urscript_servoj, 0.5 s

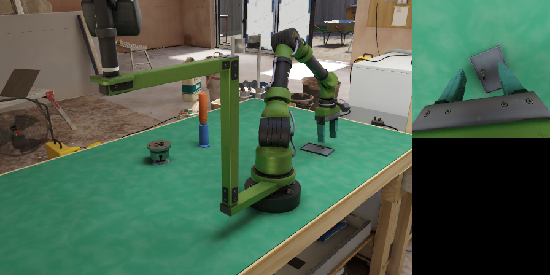R joints 55 38 -30 96 -1 62 -102, 77 -440 58, -10 1 -99, 8 100 0, 64. Camera -605 806 596, 69 -62 -37, -67 -74 -3
servoj([0.9656, 0.6718, -0.5273, 1.6680, -0.0120, 1.0765, -1.7781])
rq_move(81)

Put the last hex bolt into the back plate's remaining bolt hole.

servoj([0.9537, 0.6945, -0.5448, 1.6699, 0.0180, 1.0605, -1.7955])
rq_move(127)
